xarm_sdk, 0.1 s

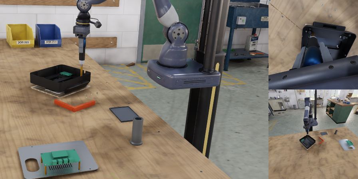R 514 -119 203, 1 0 -100, 50 86 0, 35. Base. Camera 1029 1664 664, -39 -86 -33, -92 39 8
arm.set_servo_cartesian([513.6, -119.1, 203.4, 179.9, 0.7, 149.9])
arm.set_gripper_position(267)
base.move(0.0, 0.0, 0.0)

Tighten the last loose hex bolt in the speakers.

arm.set_servo_cartesian([513.2, -119.5, 201.7, 179.9, 0.7, 149.9])
arm.set_gripper_position(0)
